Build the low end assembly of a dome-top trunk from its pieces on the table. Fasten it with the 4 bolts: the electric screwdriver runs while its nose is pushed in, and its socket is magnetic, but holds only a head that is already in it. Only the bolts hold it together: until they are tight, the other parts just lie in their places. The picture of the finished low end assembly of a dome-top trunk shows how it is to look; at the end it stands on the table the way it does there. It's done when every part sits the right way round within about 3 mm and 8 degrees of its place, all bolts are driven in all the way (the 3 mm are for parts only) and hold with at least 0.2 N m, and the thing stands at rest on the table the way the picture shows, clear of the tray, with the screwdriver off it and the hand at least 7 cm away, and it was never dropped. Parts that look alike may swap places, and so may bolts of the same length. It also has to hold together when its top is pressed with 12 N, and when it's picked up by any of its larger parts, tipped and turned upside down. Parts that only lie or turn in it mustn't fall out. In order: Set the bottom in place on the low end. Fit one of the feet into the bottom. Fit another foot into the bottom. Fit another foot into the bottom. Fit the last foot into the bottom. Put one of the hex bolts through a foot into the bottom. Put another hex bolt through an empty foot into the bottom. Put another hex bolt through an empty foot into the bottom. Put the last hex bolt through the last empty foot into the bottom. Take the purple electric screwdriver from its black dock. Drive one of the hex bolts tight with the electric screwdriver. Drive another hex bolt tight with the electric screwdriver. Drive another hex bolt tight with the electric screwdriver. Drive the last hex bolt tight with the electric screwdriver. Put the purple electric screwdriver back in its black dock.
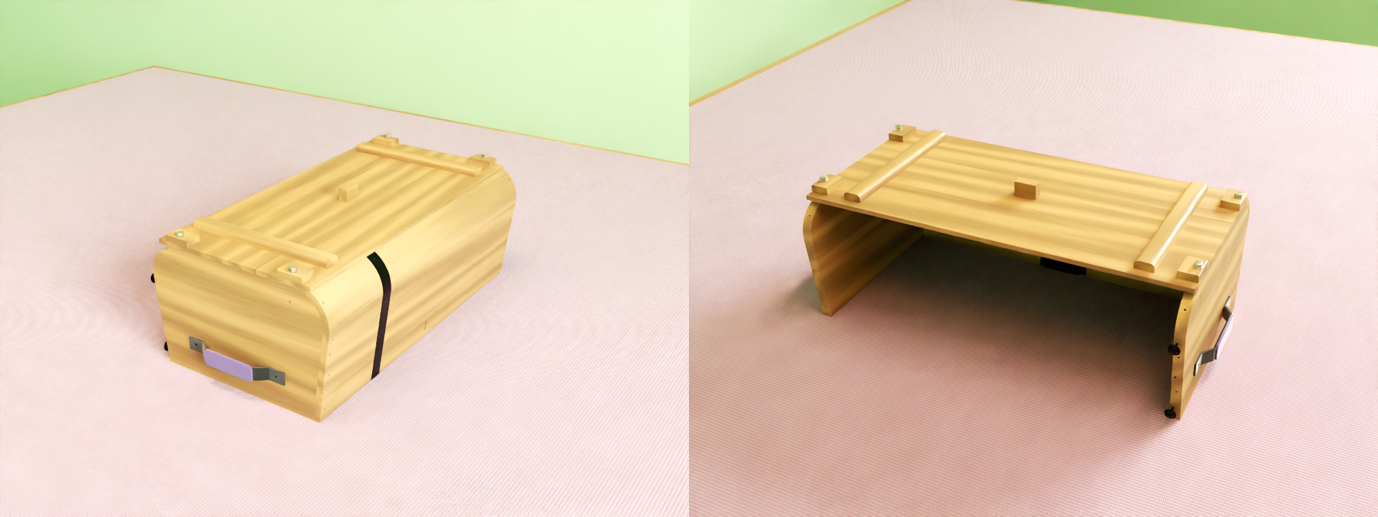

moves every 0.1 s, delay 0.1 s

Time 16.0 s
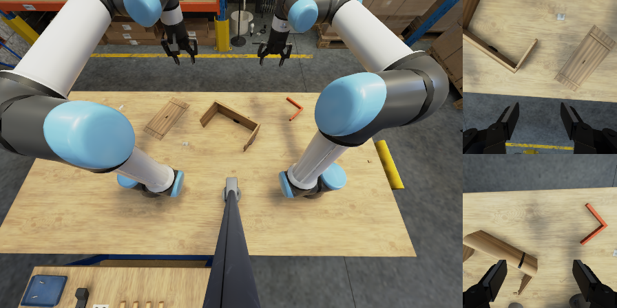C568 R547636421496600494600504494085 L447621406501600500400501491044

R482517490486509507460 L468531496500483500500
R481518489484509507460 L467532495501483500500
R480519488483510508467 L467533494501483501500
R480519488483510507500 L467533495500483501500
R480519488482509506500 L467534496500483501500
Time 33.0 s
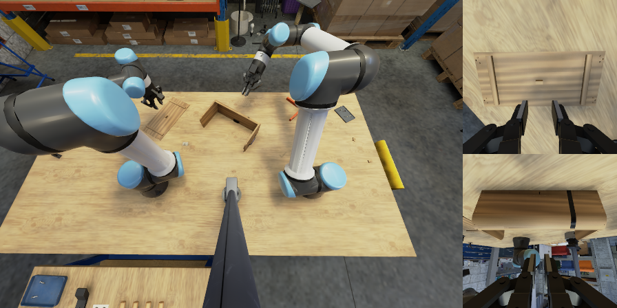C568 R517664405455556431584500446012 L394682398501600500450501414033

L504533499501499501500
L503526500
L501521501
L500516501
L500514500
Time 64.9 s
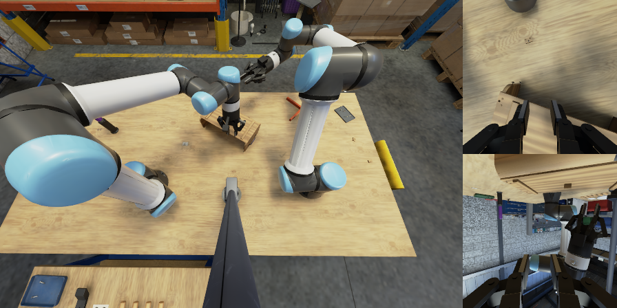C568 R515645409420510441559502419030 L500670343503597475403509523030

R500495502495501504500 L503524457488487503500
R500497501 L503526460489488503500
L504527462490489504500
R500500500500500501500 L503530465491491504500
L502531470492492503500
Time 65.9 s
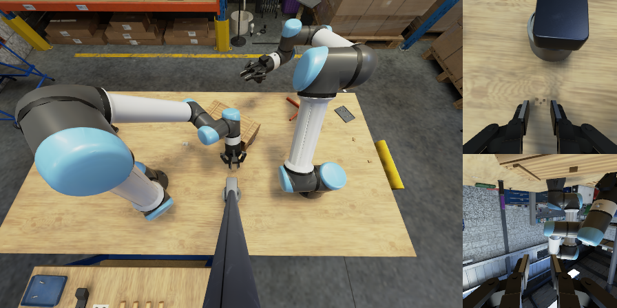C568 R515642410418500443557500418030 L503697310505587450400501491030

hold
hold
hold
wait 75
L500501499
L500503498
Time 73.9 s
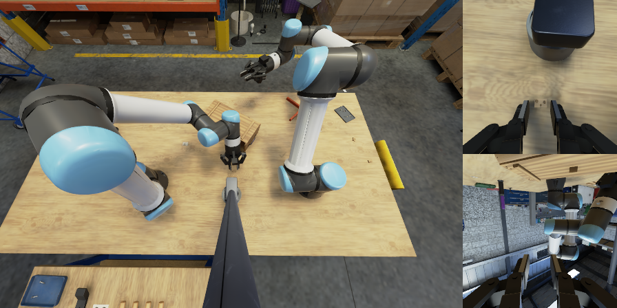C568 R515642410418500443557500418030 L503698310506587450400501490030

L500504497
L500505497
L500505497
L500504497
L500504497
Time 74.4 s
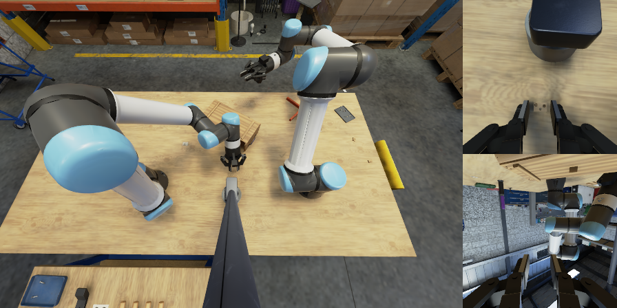C568 R515642410418500443557500418030 L503701308506587450400501490030

L500505497
L500505497
L500504497
L500503497
L500503498
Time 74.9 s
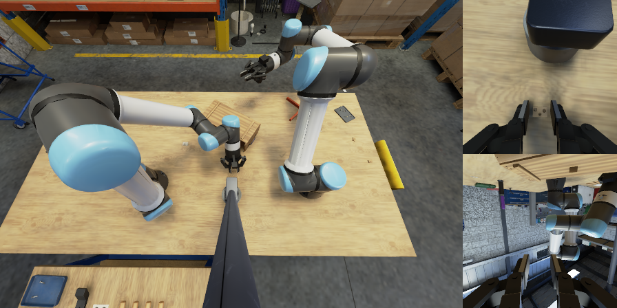C568 R515642410418500443557500418030 L503703306506587450400501490030

L501504499
L501503499
L500503499
hold
L500502500
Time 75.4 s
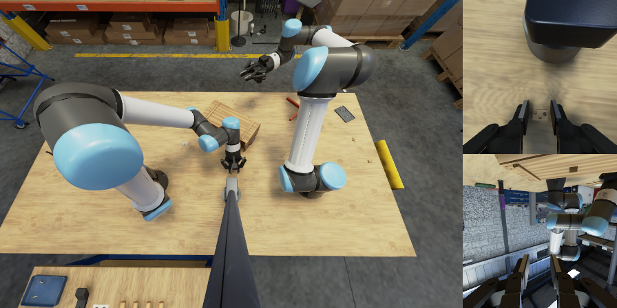C568 R515642410418500443557500418030 L503705306506587450400501490030

L500502500
L500503500
L500502500
L500502500
L500502500
L500500500
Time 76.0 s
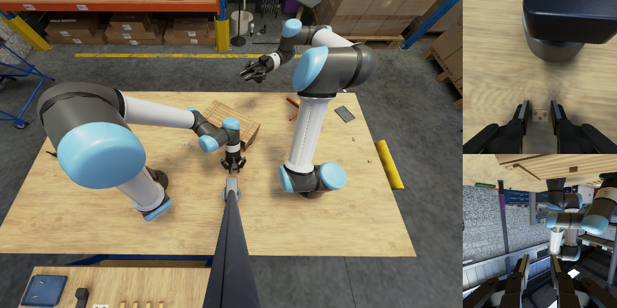C568 R515642410418500443557500418030 L503706306506587450400501490030

hold
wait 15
L500500500500500500470
hold
L501501500
L500502500
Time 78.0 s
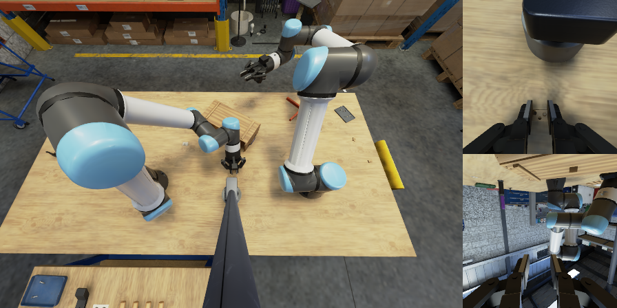C568 R515642410418500443557500418030 L503706306506587450400501490020

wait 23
L500501500
R496500498 L500493500
R492499495 L500483499
R490499492 L500476500
R489500492 L500474501
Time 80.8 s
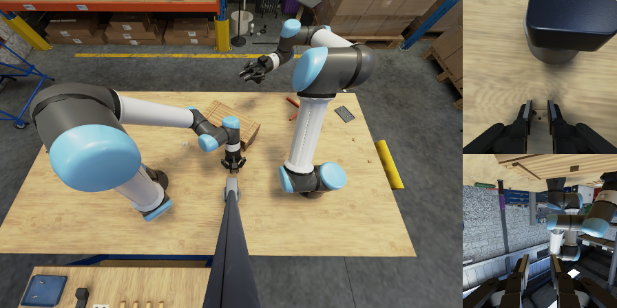C568 R514642409418500443557500418030 L503702306506587451400501490021

R489500491 L500472508503502496500
R489500491 L500472517508504491500
R489500492 L499472526512505488500
R490500494 L499473531515506485500
R491500495 L499473533517507483500
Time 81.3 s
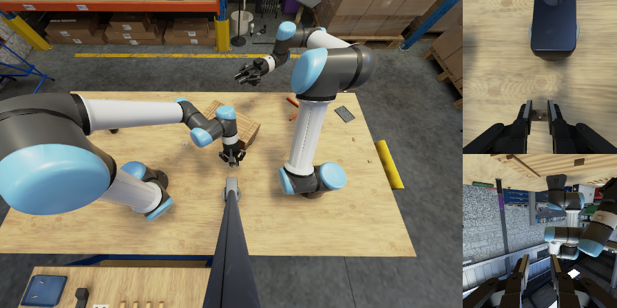C568 R508642405418500443557500418030 L503687313515590460401514496021

R493501496 L499473535519507483500
R496500497 L499475538520507483500
R499500499 L498477540521507484500
L497478539522507485500
L496478538522506485500
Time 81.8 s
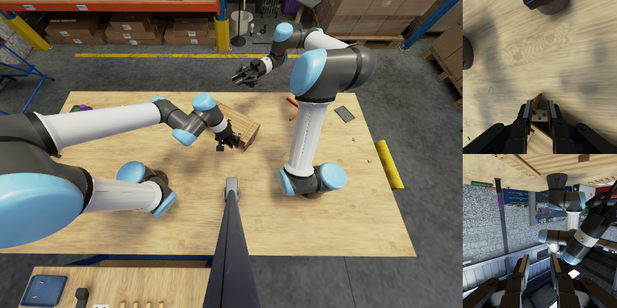C568 R504642403418500443557500418030 L502673332540591488411542519021

L497480539523506485500
L499482540523506485500
L499485539524506486500
L499487537524505487500
L499488537525504487500
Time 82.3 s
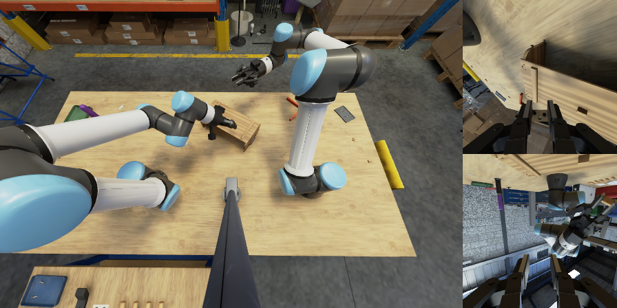C568 R505642403418500443557500418030 L500662353563575518428549549021

L498490538525504487500
L497491537525504488500
L498490538525503488500
L498489537526502489500
L498488536526501489500
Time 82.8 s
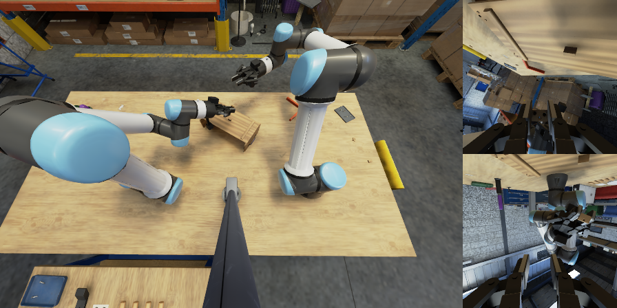C568 R505642403418500443557500418030 L498655373578547542441534573021

L498489535525500489500
L498491534524500489500
L498493529521500491500
L498495524518499493500
L498497518513499494500
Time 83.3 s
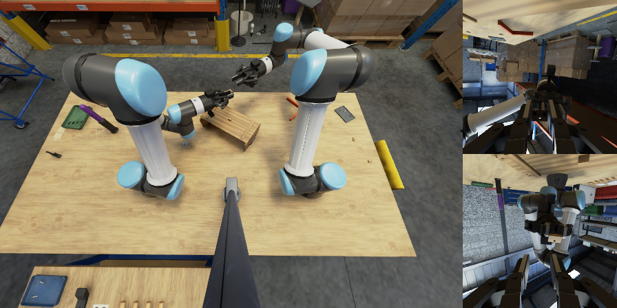C568 R505642403418500443557500418030 L497649391583512554445508583021

L499499512508499496500
L500500507505500498500
hold
hold
hold
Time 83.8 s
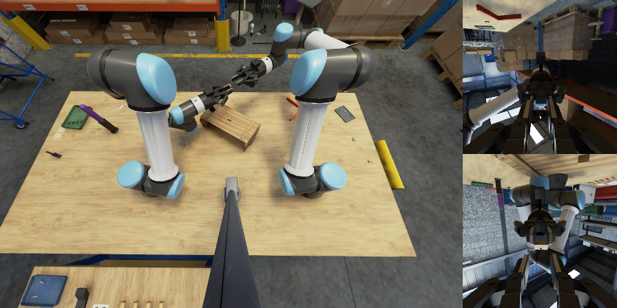C568 R505642403418500443557500418030 L496648397583499556444499583021

hold
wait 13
R498500499
R497500498
R496500497
R495500496
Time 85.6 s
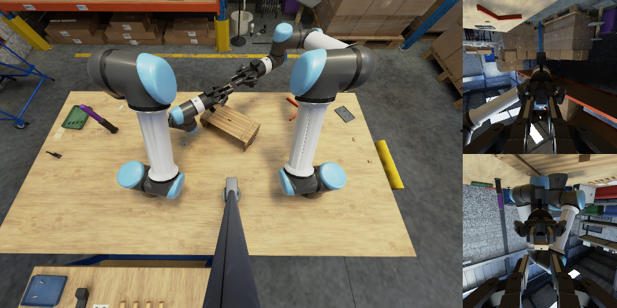C568 R504642403418500443557500418030 L496648397583499556444499583021

R495500496
R496500496
R496500496
R495499496
R495500497
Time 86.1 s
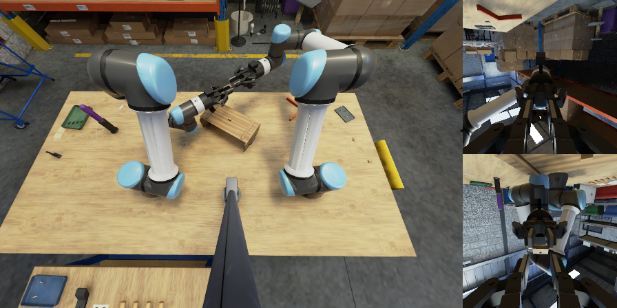C568 R502642401418500443557500418030 L496648397583499556444499583021

R496500497
R498500498
R499500499
hold
hold
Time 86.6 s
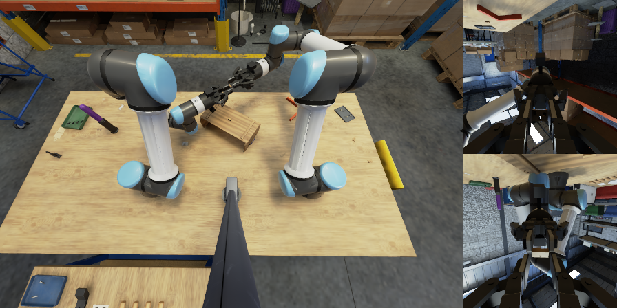C568 R500642399418500443557500418030 L496648397583499556444499583021

hold
hold
hold
hold
hold
hold
hold
hold
hold
hold
hold
hold
hold
R500500500500500500470
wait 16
L500500500500500500514
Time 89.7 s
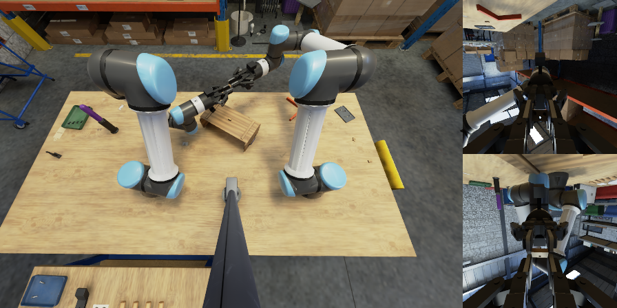C568 R500642399418500443557500418021 L496648397583499556444499583021

L500500500500500500509
hold
hold
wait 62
R501500500 L500500499
R507499504 L496500496
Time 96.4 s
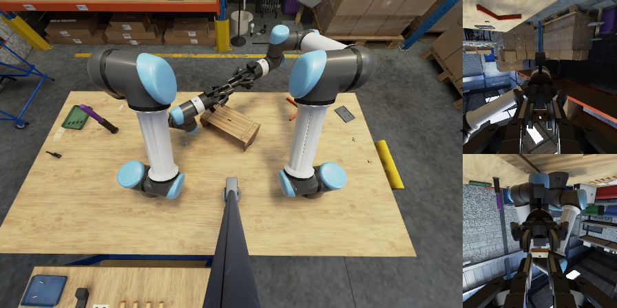C568 R500642399418500443557500418021 L496648397583499556444499583030

R514499509 L491500493
R518500510502500499500 L486500491
R518502507505499499500 L484499491499500500500
R514504499513497498500 L482497495498500503500
R508507488519495496500 L481496501496500507500
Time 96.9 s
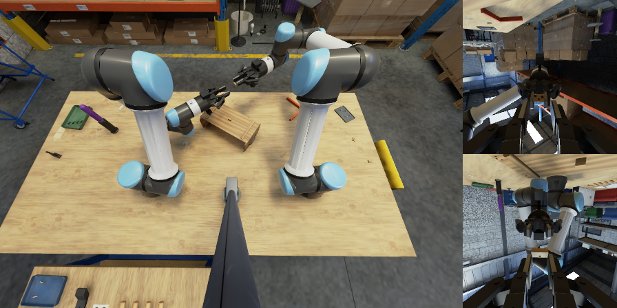C568 R507642403418503443557503418021 L491648393582500557443500582030

R503507481524494494500 L479492509492500511500
R502508478526492493500 L478489515490500514500
R501507476526490493500 L476488518489500517500
R502507476525489493500 L476489520488500518500
R502507475524488494500 L476489521487499518500
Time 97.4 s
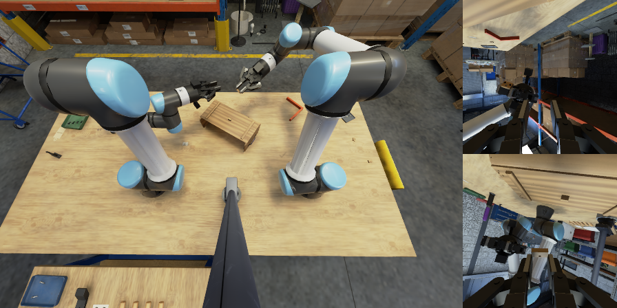C568 R510646393428534440569529434020 L479644399580524555444499583030

R502507475523486494500 L476491520487499519500
R502507475522484493500 L475492517487499520500
R503506476520483493500 L473494512487499519500
R503507475519482493500 L470496507488499519500
R503508475518480493500 L467497504488499519500
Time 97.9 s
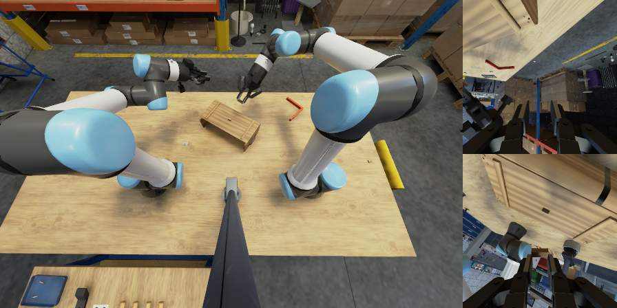C568 R511650380449565443586541470020 L466640409567559545445500583030

R503508476516479493500 L464499499488499519500
R503507477515478493500 L461502493488499519500
R503507477513477492500 L462505488488499518500
R503507476511477491500 L463506486489499517500
R503506475510476491500 L463507485490500516500
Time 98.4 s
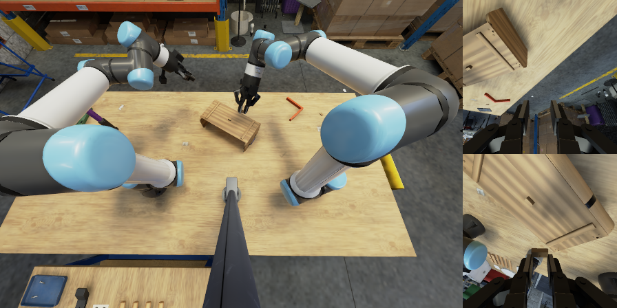C568 R513655367480585451593532518020 L447641408544585530444500583030

R503505476509476491500 L464507485490500515500
R502506476506476490500 L464507486490500515500
R502508476504476489500 L464507487490500515500
R502509477503476489500 L468508488491500514500
R503509479501477489500 L472507490492500513500
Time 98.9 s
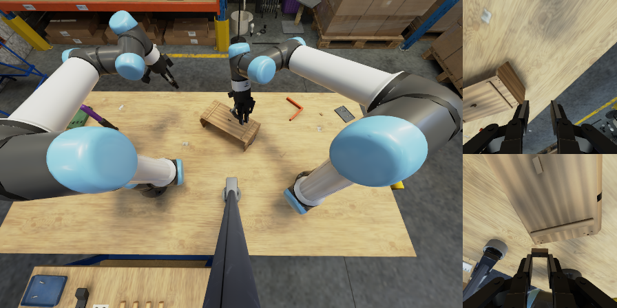C568 R514659354516592463578511561021 L427645400519597514443500582030

R503511482500481490500 L478506492493500510500
R502513485499485492500 L482504493494500508500
R501516490499490495500 L487503495496500506500
R501518495500496497500 L491502497498500505500
R500519498500499499500 L495502499
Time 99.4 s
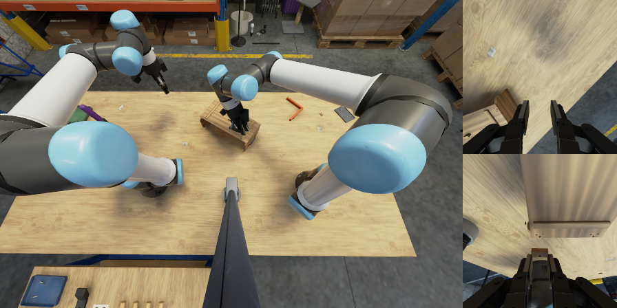C568 R516665345541587473555500583021 L416647395503600502443500582030

R499518499 L498501500499500501500
R499515500
R500511501
R500506501
hold
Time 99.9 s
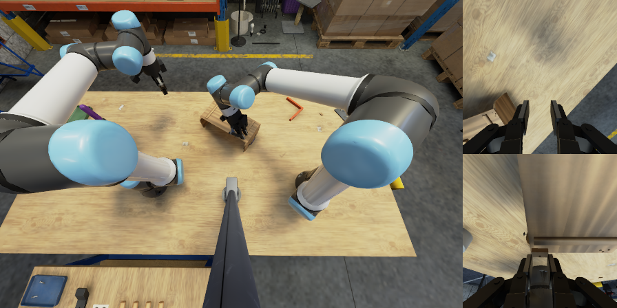C568 R515674345542587473554500584020 L414648395501600501443500582030

hold
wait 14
R501500499
R503501498
R504501498
R504502498
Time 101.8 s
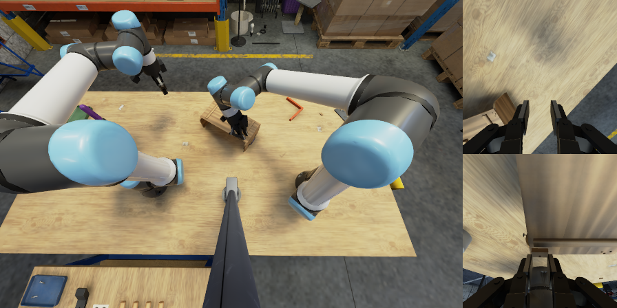C568 R516675344542587473554500584020 L414648395501600501443500582030

R504502498
R504502498
R504501497
R504501497
R504501498
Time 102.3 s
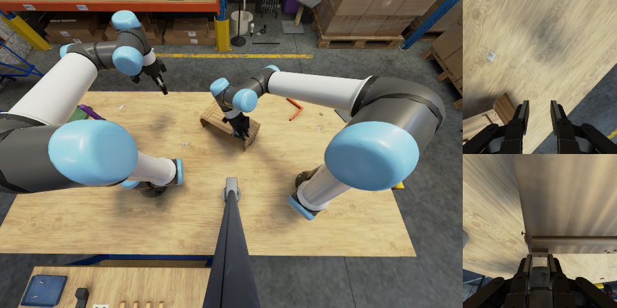C568 R518676343542587473554500584020 L414648395501600501443500582030

R504501498
R504502498
R504502498
R504502498
R504501497
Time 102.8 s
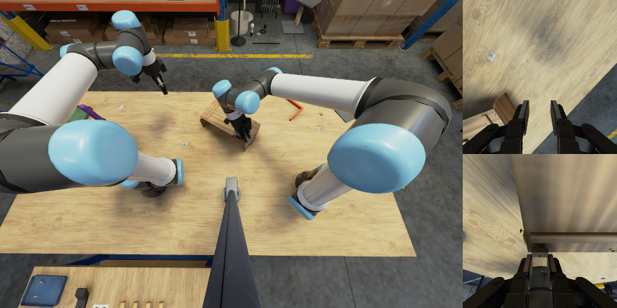C568 R520676342542587473554500584020 L414648395501600501443500582030

R503501498
hold
hold
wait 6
R500501500
R500502500
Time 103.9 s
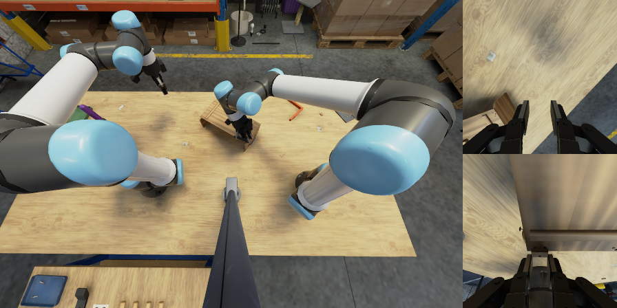C568 R522677341542587473554500584020 L414648395501600501443500582030

hold
R500501500
R500502500
hold
R500502500
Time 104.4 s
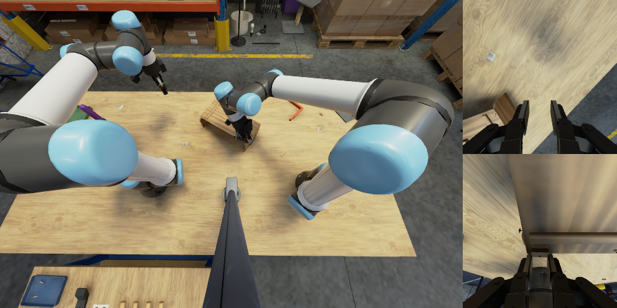C568 R522678341542587473554500584020 L414648395501600501443500582030

hold
hold
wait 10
R500501500500500500514
R500500500500500500509
hold
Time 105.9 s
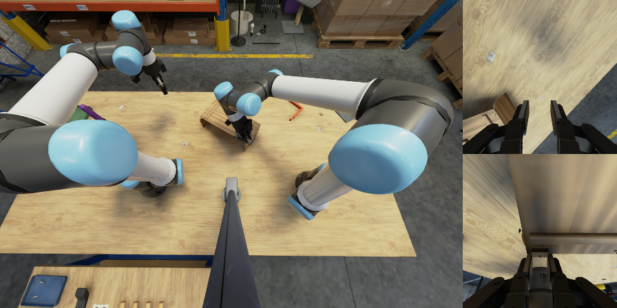C568 R522678341542587473554500584022 L414648395501600501443500582030

hold
hold
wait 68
R500499500
R500494500
R500486500
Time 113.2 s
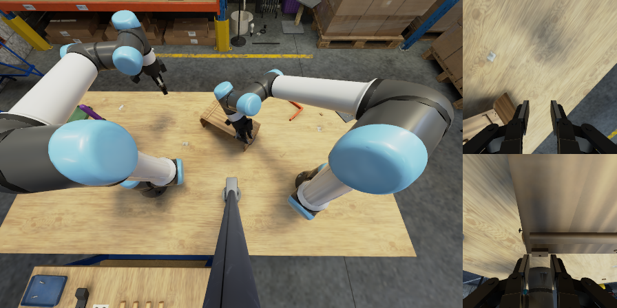C568 R522678341542587473554500584030 L414648395501600501443500582030

R501480501501501500500
R503479502501502500500
R513484506502506501500
R526491511504511502500
R534499517506515502500
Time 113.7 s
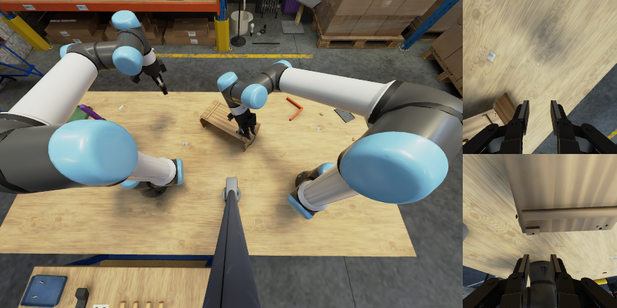C568 R526668343539588473560498580030 L415648395501600501443500582030

R538504519506517502500
R542507520506519503500
R543508520507520503500
R545509521506521503500
R545509521505521503500
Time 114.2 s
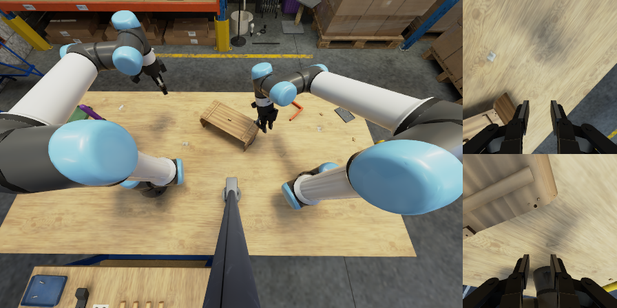C568 R548671354524593472584495554030 L414648395501600501443500582030

R543509522505521502500
R542509523504521502500
R542507524503521502500
R542505525503521502500
R544507525502522502500
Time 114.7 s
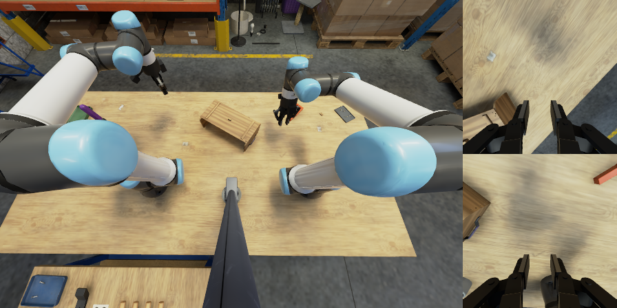C568 R571676366506596472599498516030 L415648395501600501443500582030

R545509523500522503500
R545509523500521503500
R544509524499521502500
R545509523498521502500
R546508521497521502500
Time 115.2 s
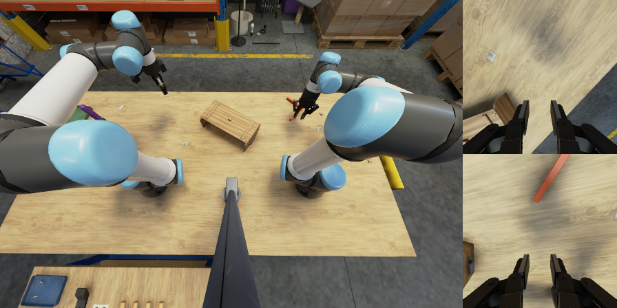C568 R595680379489595472597504475030 L415648395501600501443500582030

R545506521497521503500
R543506522496521503500
R542507522495521502500
R542508521495521502500
R543509521494520503500
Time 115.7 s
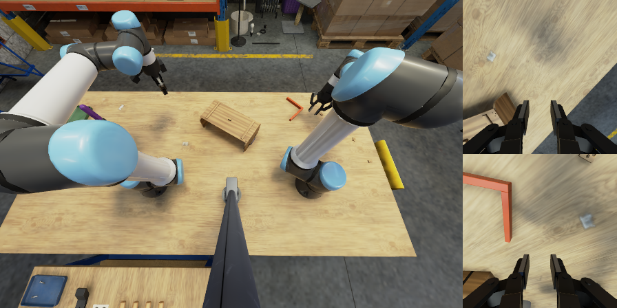C568 R619684391472592472579505439030 L414648395501600501443500582030

R544510521493519503500
R541513520494517503500
R539517519494514502500
R531521516496509501500
R523523512
